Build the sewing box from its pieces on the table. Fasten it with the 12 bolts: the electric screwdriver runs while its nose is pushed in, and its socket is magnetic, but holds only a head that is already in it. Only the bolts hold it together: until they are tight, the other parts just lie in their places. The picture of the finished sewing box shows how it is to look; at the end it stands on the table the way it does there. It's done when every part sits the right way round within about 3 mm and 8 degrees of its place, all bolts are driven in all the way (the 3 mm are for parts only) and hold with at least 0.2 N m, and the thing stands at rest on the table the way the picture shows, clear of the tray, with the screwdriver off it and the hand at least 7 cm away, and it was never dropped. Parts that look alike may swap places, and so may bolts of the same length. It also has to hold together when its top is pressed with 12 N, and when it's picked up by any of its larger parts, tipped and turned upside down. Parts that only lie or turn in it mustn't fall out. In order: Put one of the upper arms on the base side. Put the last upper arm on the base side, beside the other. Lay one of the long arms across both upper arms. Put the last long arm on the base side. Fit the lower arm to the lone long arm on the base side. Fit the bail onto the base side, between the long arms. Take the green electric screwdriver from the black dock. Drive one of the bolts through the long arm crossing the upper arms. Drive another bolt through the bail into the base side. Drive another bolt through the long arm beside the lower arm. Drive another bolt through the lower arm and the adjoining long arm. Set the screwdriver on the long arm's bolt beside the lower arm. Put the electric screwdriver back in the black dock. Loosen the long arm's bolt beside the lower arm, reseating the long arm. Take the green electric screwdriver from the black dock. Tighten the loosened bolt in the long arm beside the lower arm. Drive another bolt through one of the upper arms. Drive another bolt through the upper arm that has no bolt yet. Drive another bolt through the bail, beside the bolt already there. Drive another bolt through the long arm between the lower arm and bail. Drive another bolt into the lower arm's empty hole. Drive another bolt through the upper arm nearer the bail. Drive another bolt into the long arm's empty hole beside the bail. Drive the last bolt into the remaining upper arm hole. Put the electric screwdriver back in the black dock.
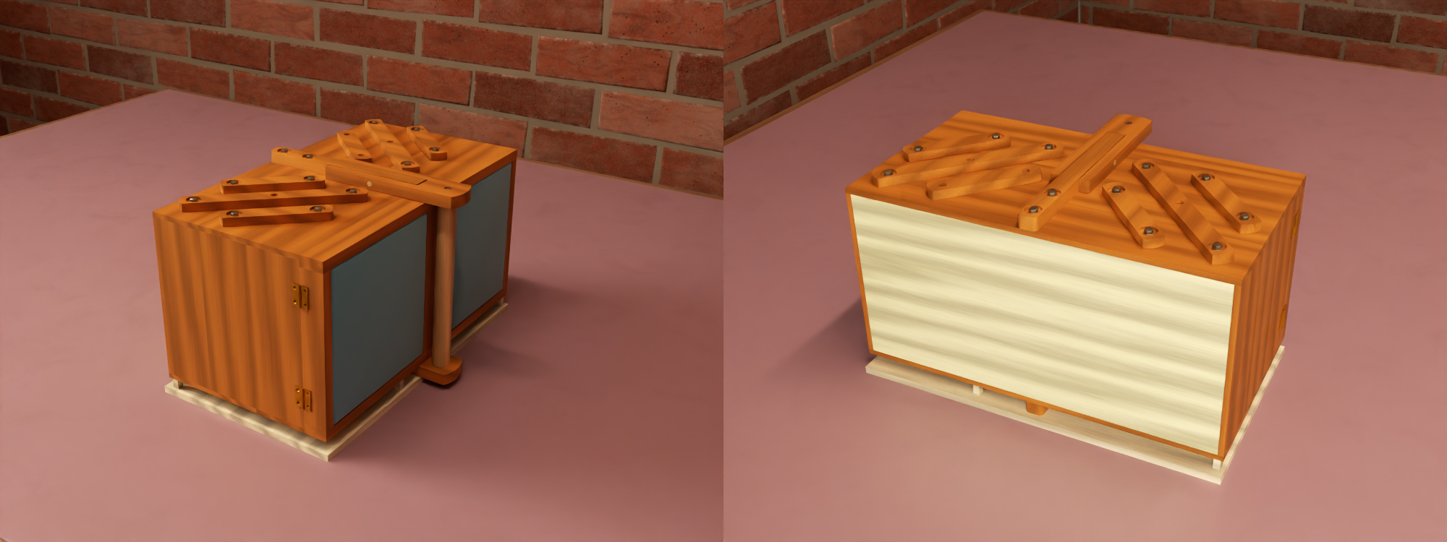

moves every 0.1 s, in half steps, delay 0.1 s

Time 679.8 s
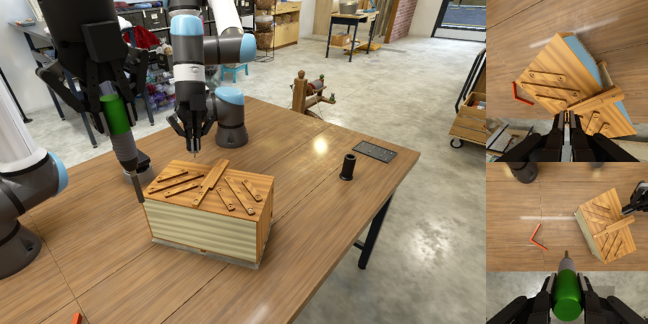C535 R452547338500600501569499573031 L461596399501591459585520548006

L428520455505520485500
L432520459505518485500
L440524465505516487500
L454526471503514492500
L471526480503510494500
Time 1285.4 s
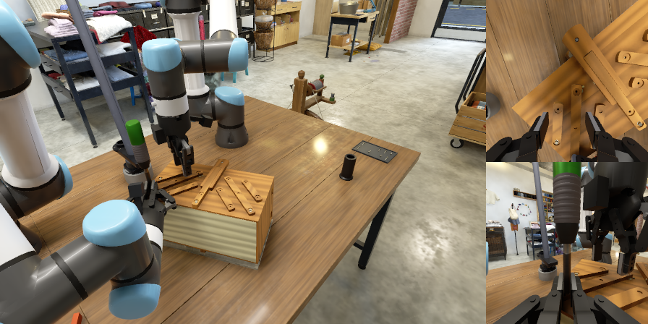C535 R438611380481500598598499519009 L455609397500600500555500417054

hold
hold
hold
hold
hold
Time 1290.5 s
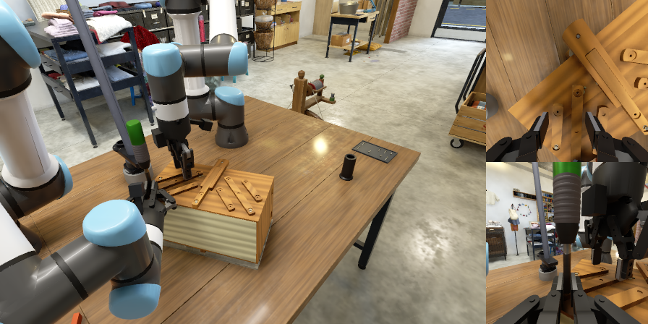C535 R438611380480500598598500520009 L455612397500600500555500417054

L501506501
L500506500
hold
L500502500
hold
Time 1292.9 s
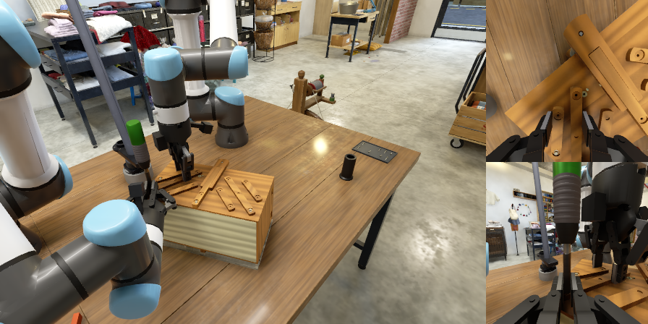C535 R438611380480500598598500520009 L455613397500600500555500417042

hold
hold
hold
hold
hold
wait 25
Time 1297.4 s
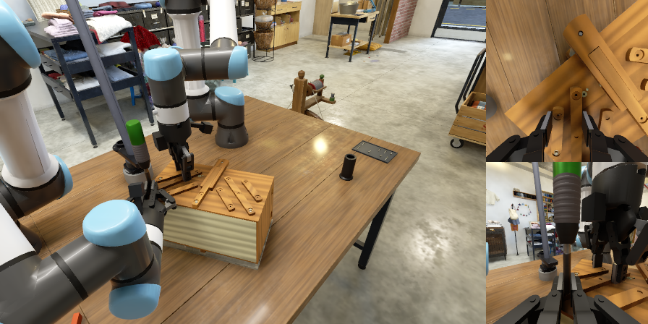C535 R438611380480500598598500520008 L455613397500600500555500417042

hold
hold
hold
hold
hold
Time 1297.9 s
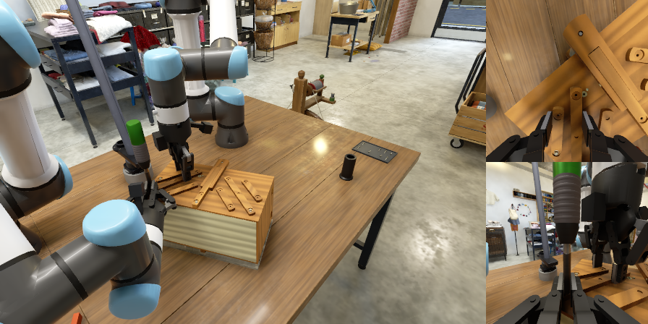C535 R438611380480500598598501520008 L455613397500600500555500417042

hold
hold
hold
hold
hold
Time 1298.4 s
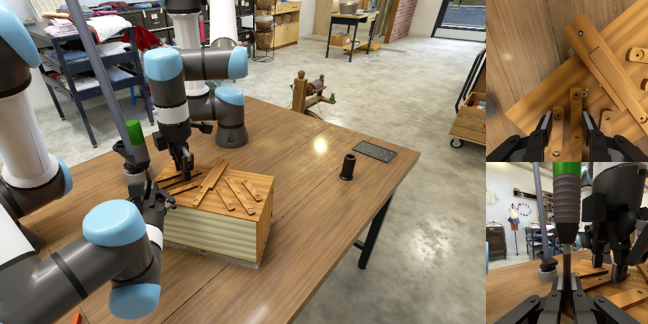C535 R438611380480500598598500520008 L455613397500600500555500417042

hold
hold
hold
hold
hold
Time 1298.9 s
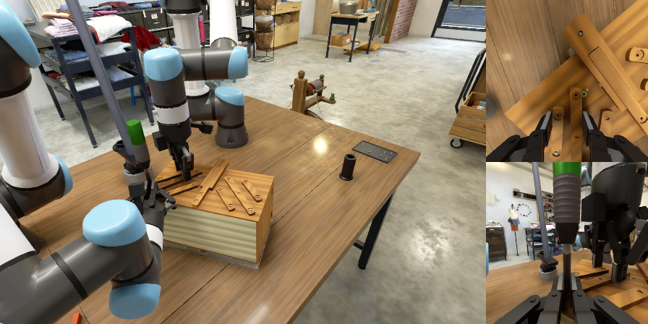C535 R438611380480500598598500520008 L455613397500600500555500417042

hold
hold
hold
hold
hold
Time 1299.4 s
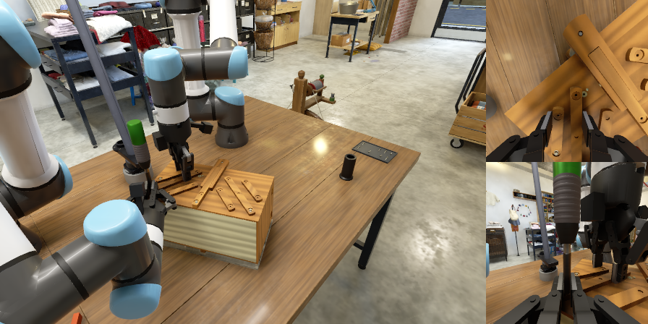C535 R438611380480500598598500520008 L455613397500600500555500417042

hold
hold
hold
hold
hold
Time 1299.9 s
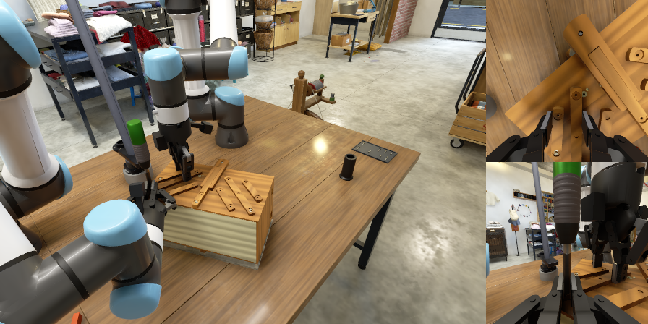C535 R438611380480500598598500520008 L455613397500600500555500417042

hold
hold
hold
hold
hold
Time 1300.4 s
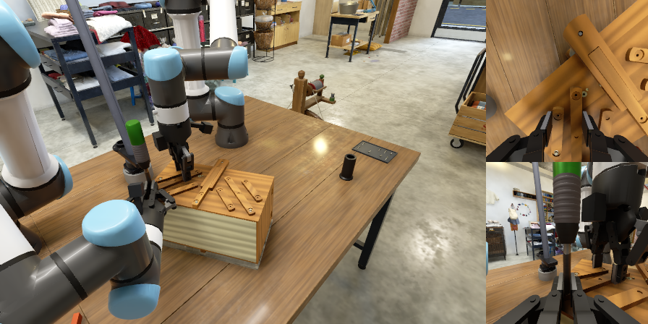C535 R438611380481500598598500519008 L455613397500600500555500417042

hold
hold
hold
hold
hold
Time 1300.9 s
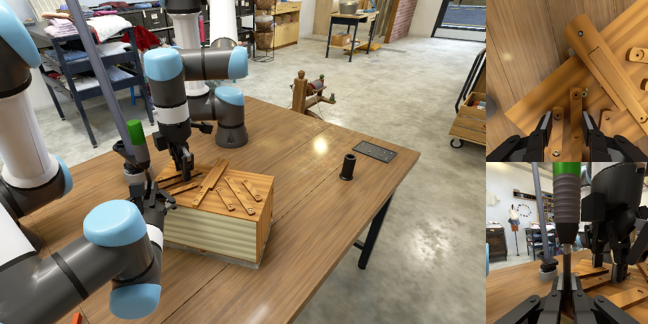C535 R438611380480500598598500520008 L455613397500600500555500417042

hold
hold
hold
hold
hold
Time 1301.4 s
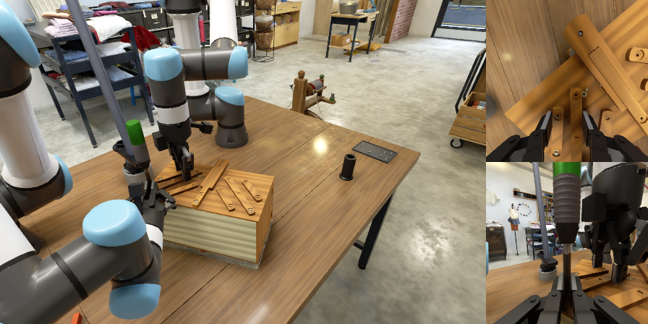C535 R438611380480500598598499520008 L455613397500600500555500417042

hold
hold
hold
hold
hold
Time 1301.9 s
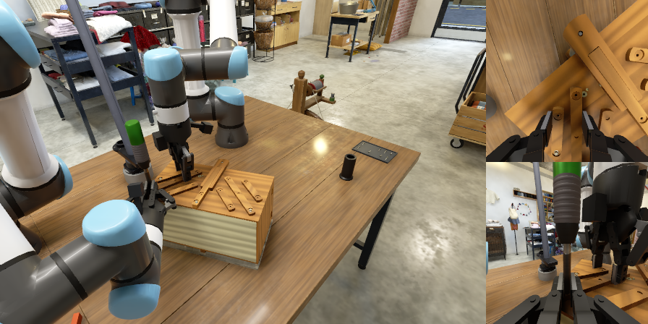C535 R438611380481500598598500519008 L455613397500600500555500417042

hold
hold
hold
hold
hold
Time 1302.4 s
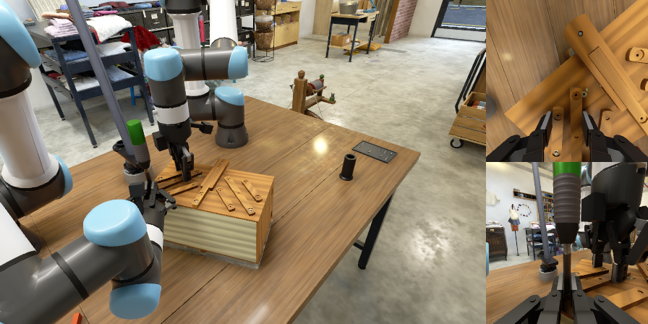C535 R438611380480500598598500520008 L455613397500600500555500417042

hold
hold
hold
hold
hold
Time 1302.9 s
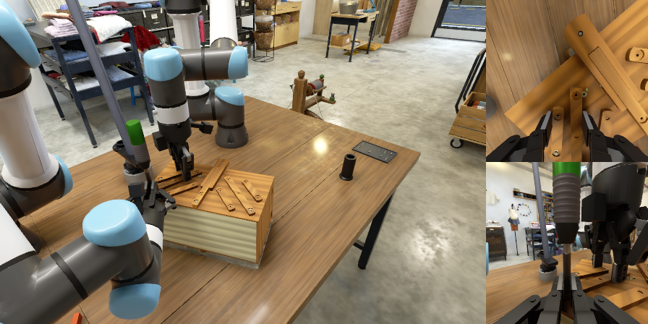C535 R438611380480500598598500520008 L455613397500600500555500417042

hold
hold
hold
hold
hold
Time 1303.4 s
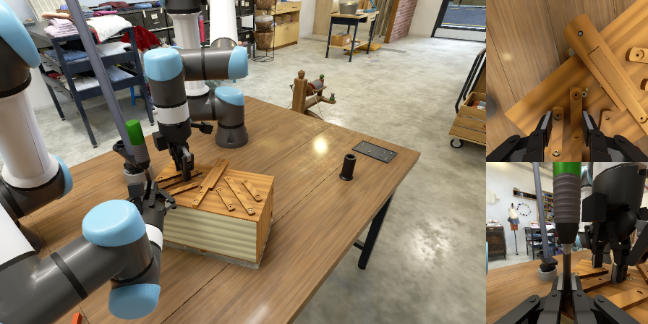C535 R438611380481500598598499519008 L455613397500600500555500417042

hold
hold
hold
hold
hold
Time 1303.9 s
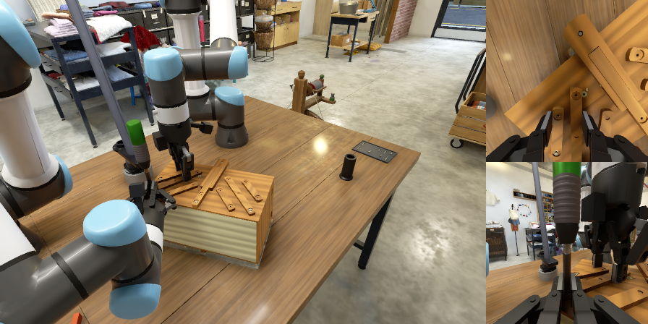C535 R438611380480500598598500520008 L455613397500600500555500417042

hold
hold
hold
hold
hold
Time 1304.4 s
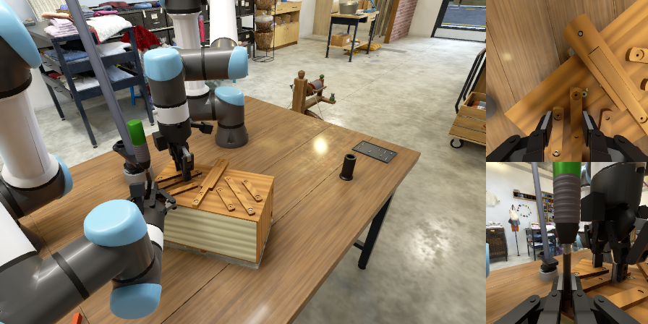C535 R438611380480500598598501520008 L455613397500600500555500417042

hold
hold
hold
hold
hold
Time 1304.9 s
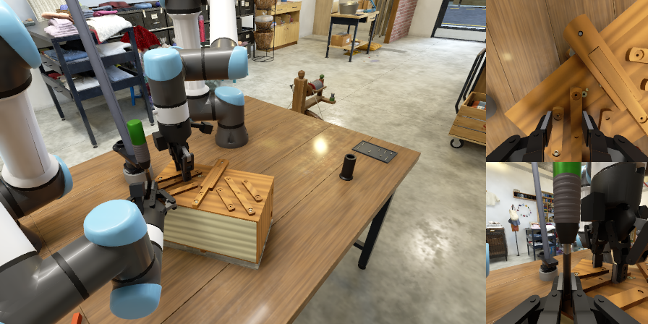C535 R438611380480500598598500520008 L455613397500600500555500417042

hold
hold
hold
hold
hold
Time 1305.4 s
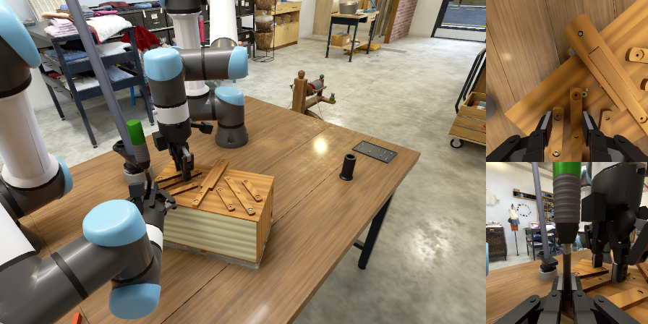C535 R438611380480500598598501520008 L455613397500600500555500417042

hold
hold
hold
hold
hold
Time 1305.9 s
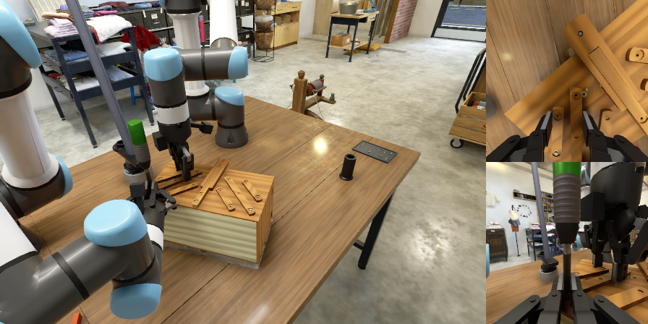C535 R438611380480500598598500520008 L455613397500600500555500417042

hold
hold
hold
hold
hold
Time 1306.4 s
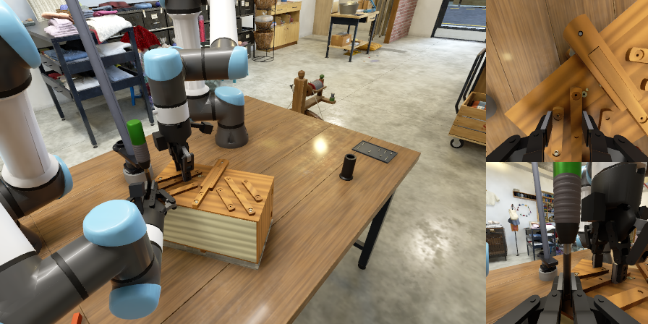C535 R438611380480500598598500520008 L455613397500600500555500417042

hold
hold
hold
hold
hold
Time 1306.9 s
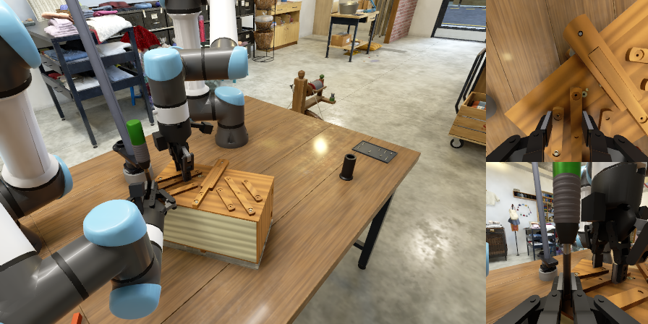C535 R438611380480500598598500520008 L455613397500600500555500417042

hold
hold
hold
hold
hold
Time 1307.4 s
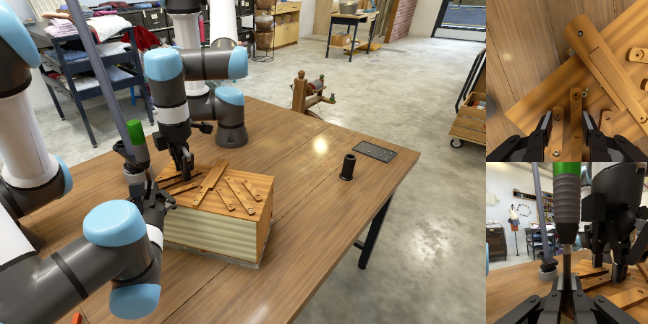C535 R438611380481500598598499519008 L455613397500600500555500417042

hold
hold
hold
hold
hold
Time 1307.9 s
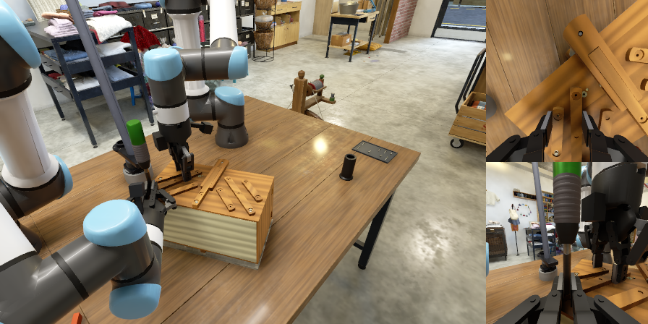C535 R438611380480500598598500520008 L455613397500600500555500417042

hold
hold
hold
hold
hold
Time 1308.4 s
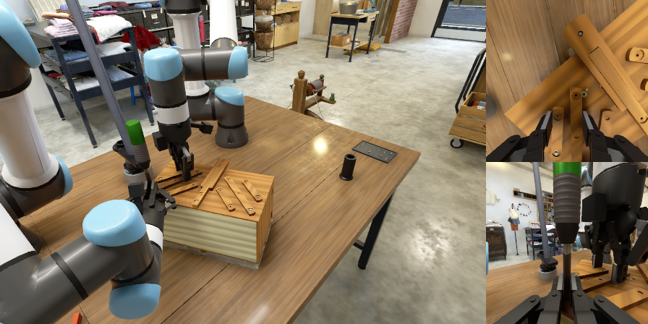C535 R438611380480500598598500520008 L455613397500600500555500417042

hold
hold
hold
hold
hold
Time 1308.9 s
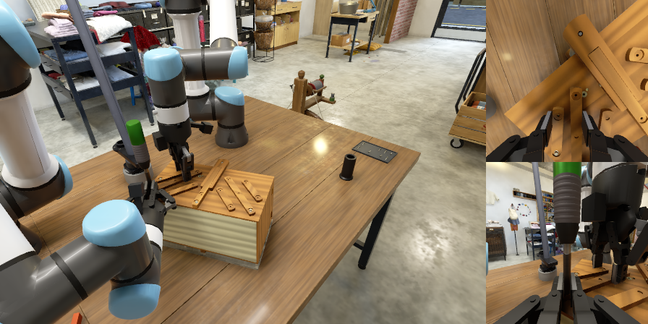C535 R438611380481500598598500519008 L455613397500600500555500417042

hold
hold
hold
hold
hold
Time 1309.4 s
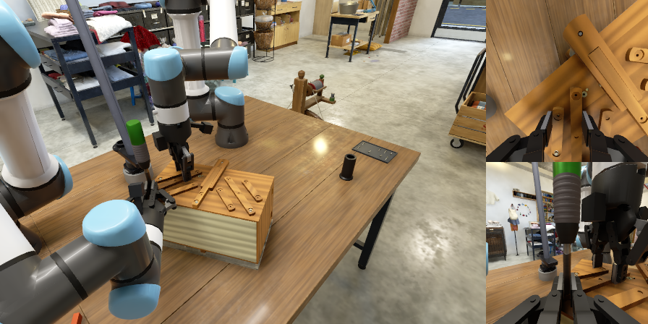C535 R438611380481500598598500519008 L455613397500600500555500417042

hold
hold
hold
hold
hold
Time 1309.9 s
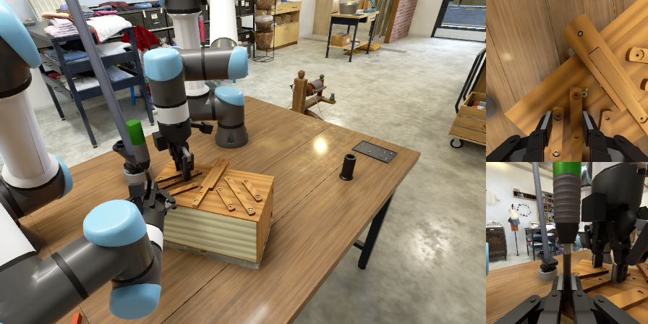C535 R438611380480500598598500520008 L455613397500600500555500417042

hold
hold
hold
hold
hold
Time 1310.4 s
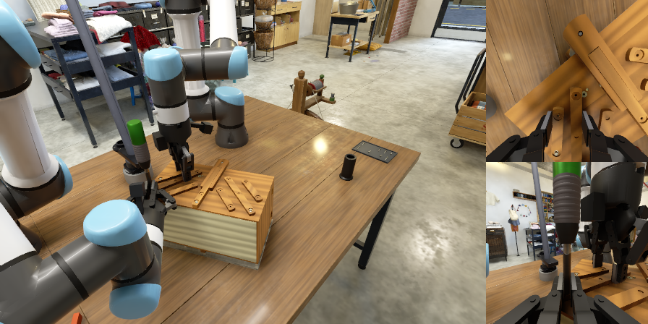C535 R438611380480500598598501520008 L455614397500600500555500417042

hold
hold
L501500499
hold
hold
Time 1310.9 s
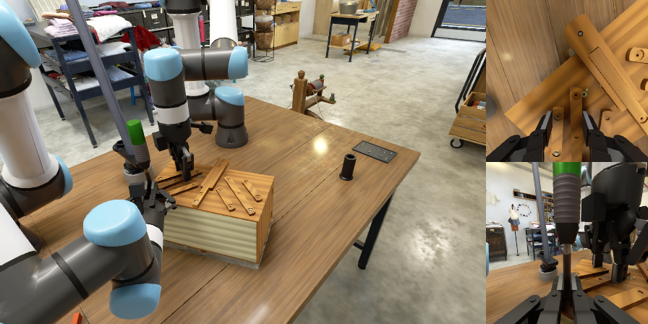C535 R438611380480500598598500520008 L455614397500600500555500417042

hold
hold
hold
hold
hold
hold
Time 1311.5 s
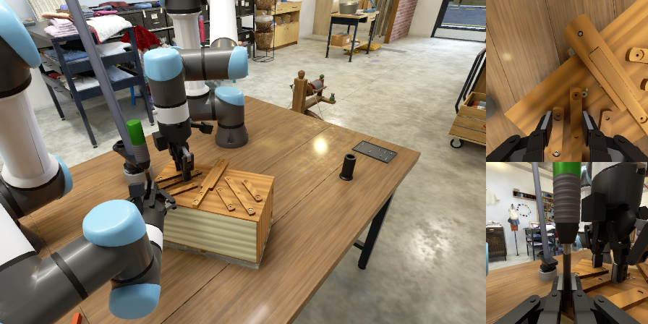C535 R438611380481500598598500519008 L455614397500600500555500417042

hold
hold
hold
hold
hold
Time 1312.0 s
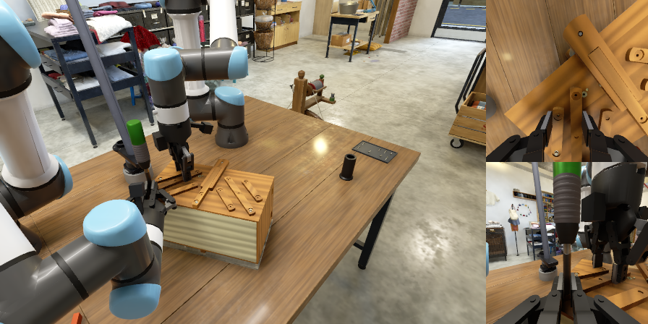C535 R438611380480500598598500520008 L455614397500600500555500417042

hold
hold
hold
hold
hold
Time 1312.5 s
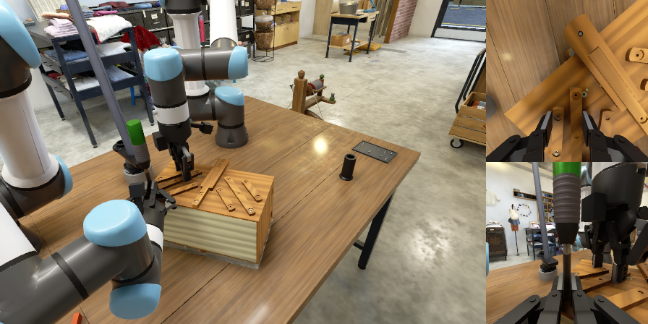C535 R438611380480500598598500520008 L455614397500600500555500417042

hold
hold
hold
hold
hold
